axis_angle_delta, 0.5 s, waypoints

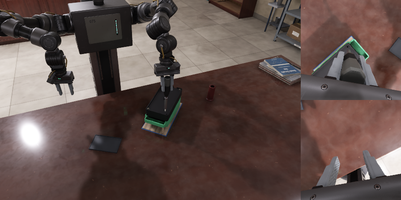R 450 -294 185, 1 2 -100, -33 -94 -2, 50. L 719 168 280, 24 -4 -97, -14 -99 1, 29. Base. Camera 1493 -210 922, -72 27 -64, 35 94 0

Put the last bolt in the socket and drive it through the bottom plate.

right position: -0.2 -0.3 -0.4; rotation: -0.71 0.65 -0.26 1.0
left position: 0.1 0.2 -0.5; rotation: 0.45 0.59 0.67 0.4; gripper: 0.0
base: 0.0 0.0 0.0
